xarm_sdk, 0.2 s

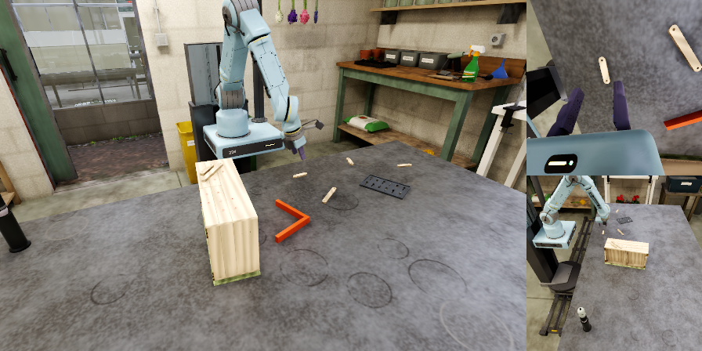R 485 121 100, -2 37 -93, 100 5 0, 46. Base. Camera 1273 -365 521, -81 34 -48, 40 92 -2
arm.set_servo_cartesian([485.4, 120.8, 100.3, 179.7, -21.7, 93.0])
arm.set_gripper_position(544)
base.move(0.0, 0.0, 0.0)

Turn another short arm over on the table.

arm.set_servo_cartesian([484.6, 121.1, 95.8, 179.9, -21.7, 92.9])
base.move(0.0, -0.1, 0.0)
